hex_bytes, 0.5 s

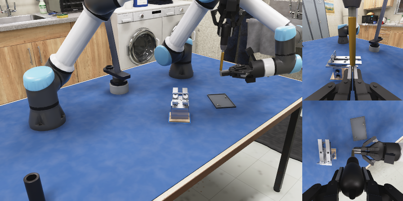R 293 225 1097, -1 100 4, 100 2 -6, 35. L 315 406 1100, -99 15 6, 6 0 100, 2. Camera 592, -1 44 90, 100 1 0

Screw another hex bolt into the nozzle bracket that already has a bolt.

8007FF7E3800800800FFF800800800800800800FFF
